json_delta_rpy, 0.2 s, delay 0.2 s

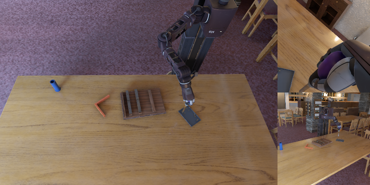R 615 -260 255, -2 18 -98, 98 19 1, 21, tips 13 22 104, 20 53 105, 6 58 104, -9 36 47, -18 35 42. Base. Camera 1117 -611 1180, -52 4 -85, 4 100 2

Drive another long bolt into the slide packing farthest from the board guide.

{"arm": {"position": {"x": -10.8, "y": -40.2, "z": -0.9}, "rotation": {"roll": 0.3, "pitch": 0.2, "yaw": -3.7}, "grip": 0.08}}
